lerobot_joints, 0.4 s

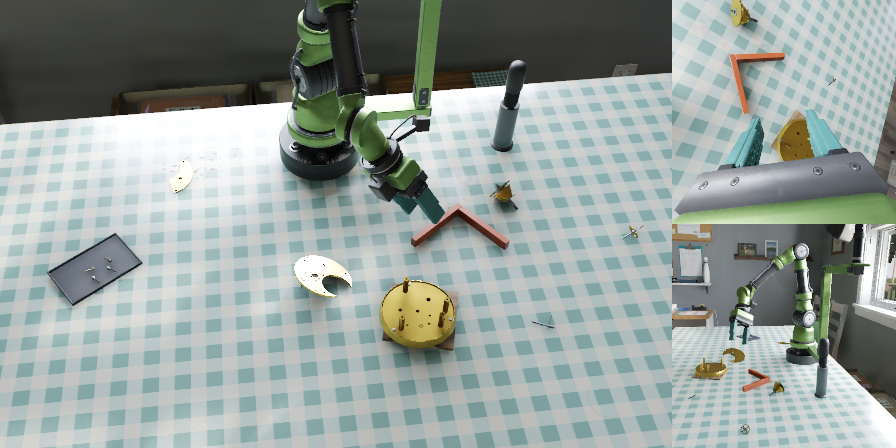R joints -25 2 -18 130 33 52 11, 316 150 914, 14 52 -84, 75 50 43, 60. Camera 1229 -98 1974, -64 7 -76, 11 99 0
{"j1.pos": -24.9, "j2.pos": 2.4, "j3.pos": -18.2, "j4.pos": 129.9, "j5.pos": 32.9, "j6.pos": 52.4, "j7.pos": 11.1, "grip.pos": 64}

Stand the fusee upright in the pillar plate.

{"j1.pos": -29.8, "j2.pos": 1.4, "j3.pos": -13.4, "j4.pos": 128.7, "j5.pos": 26.0, "j6.pos": 47.9, "j7.pos": 11.2, "grip.pos": 64}
